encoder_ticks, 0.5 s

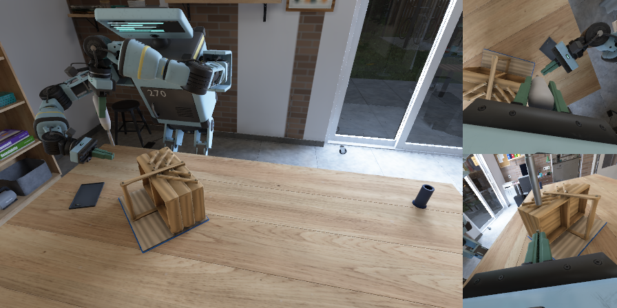R joints 94 41 -87 82 -25 57 85, 515 -71 934, -18 95 -27, 98 19 0, 2. L joints 123 7 -72 79 88 -98 32, 528 -42 1126, 18 -16 -97, -65 -76 1, 33. Torso joints 427. Base. Camera 1211 565 1468, -82 -18 -54, -21 98 0
3112,2512,1057,2977,1768,2694,3011,2,3448,2124,1227,2950,3046,934,2417,33,427,0,0,2048

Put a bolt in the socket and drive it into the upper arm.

2989,2520,1157,3042,1869,2558,2925,5,3449,2124,1228,2950,3047,933,2418,0,427,0,0,2048
